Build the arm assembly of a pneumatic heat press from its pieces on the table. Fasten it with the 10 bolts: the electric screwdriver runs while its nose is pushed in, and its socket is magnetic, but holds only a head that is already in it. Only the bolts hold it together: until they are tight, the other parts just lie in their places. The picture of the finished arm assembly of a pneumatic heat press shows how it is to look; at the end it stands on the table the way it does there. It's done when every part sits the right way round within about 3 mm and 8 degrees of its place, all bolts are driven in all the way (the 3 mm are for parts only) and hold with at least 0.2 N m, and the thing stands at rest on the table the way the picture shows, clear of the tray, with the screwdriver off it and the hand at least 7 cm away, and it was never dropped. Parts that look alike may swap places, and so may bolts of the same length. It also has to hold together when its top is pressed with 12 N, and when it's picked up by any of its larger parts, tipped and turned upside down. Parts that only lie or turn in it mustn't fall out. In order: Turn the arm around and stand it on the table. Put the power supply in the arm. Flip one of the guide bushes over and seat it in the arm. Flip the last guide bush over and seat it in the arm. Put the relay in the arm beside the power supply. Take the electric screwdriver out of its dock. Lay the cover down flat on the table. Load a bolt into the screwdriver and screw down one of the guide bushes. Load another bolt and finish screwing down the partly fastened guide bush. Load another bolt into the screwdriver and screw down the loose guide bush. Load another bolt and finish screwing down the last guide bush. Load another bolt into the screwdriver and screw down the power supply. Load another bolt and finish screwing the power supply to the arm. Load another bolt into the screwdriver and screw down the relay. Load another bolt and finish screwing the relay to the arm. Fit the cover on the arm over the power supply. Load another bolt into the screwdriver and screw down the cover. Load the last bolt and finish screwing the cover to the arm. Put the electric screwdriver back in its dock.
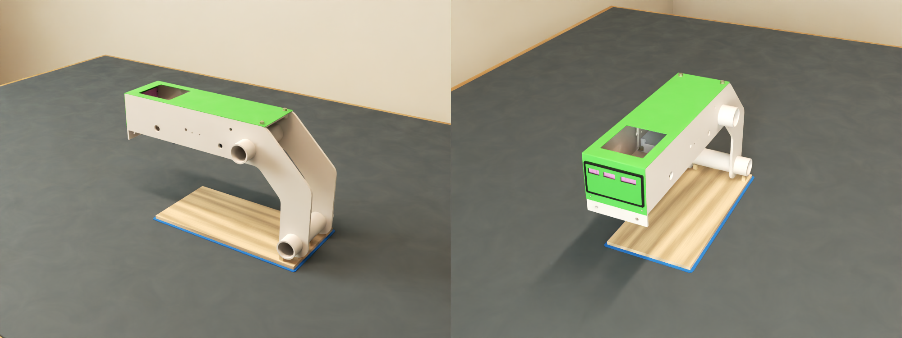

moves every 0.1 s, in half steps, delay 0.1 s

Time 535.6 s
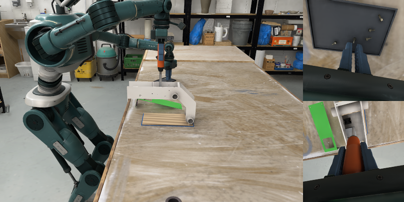C523 R512567523499600500495500400029e463517466 L531636661501600500573499568008e455573668

R500504500 L500510500
R500506500 L500510500
R500506500 L498508500
R500504500 L498510500
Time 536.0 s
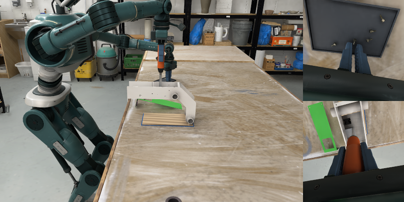C523 R512569522499600500495500400029e463518465 L531638661501600500573499568008e455574668

L498510502
R502500502 L500508502
hold
R500500502
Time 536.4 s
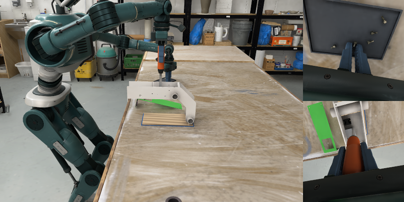C523 R512569522499600500495500400029e464518466 L531639661501600500573500568008e455574668

R498500500
R498498498
hold
R502498498
